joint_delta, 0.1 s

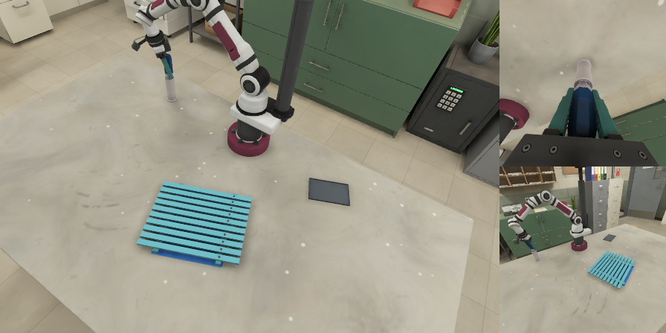R joints 87 39 86 -33 78 118, -20 -419 137, -18 16 -97, -66 -75 0, 34. Camera 809 436 902, -59 -30 -75, -54 84 9

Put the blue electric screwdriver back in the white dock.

R502501498500502502521
